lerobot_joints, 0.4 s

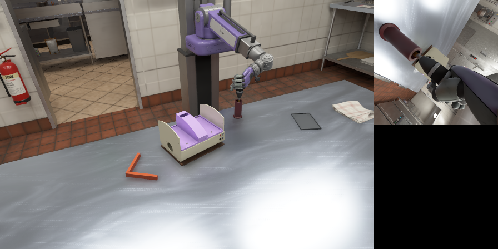R joints -8 73 59 -74 -84 12, 562 -145 183, -47 -87 -18, 88 -42 -24, 0, tips 36 65 102, 19 31 75, 5 29 74, -9 26 68, -19 30 65. Torso joints 682. Base. Camera 1608 -723 711, -80 27 -53, 35 93 -6
{"j1.pos": -7.7, "j2.pos": 72.7, "j3.pos": 59.4, "j4.pos": -74.2, "j5.pos": -84.0, "j6.pos": 11.6, "grip.pos": 0, "thumb_x.pos": 36.2, "thumb_y.pos": 65.4, "thumb_z.pos": 101.5, "index_x.pos": 19.1, "index_y.pos": 31.2, "index_z.pos": 75.1, "middle_x.pos": 5.0, "middle_y.pos": 29.4, "middle_z.pos": 73.9, "ring_x.pos": -8.6, "ring_y.pos": 26.2, "ring_z.pos": 68.3, "little_x.pos": -19.2, "little_y.pos": 29.5, "little_z.pos": 64.6, "t1.pos": 681.8, "forward.pos": 0.0, "left.pos": 0.0, "turn_left.pos": 0.0}

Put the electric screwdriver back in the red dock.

{"j1.pos": -7.7, "j2.pos": 71.7, "j3.pos": 61.6, "j4.pos": -73.8, "j5.pos": -83.5, "j6.pos": 12.8, "grip.pos": 0, "thumb_x.pos": 34.3, "thumb_y.pos": 70.3, "thumb_z.pos": 98.9, "index_x.pos": 19.1, "index_y.pos": 31.2, "index_z.pos": 56.1, "middle_x.pos": 6.0, "middle_y.pos": 28.3, "middle_z.pos": 71.9, "ring_x.pos": -9.2, "ring_y.pos": 27.5, "ring_z.pos": 56.8, "little_x.pos": -15.2, "little_y.pos": 30.5, "little_z.pos": 61.5, "t1.pos": 681.9, "forward.pos": 0.0, "left.pos": 0.0, "turn_left.pos": 0.0}
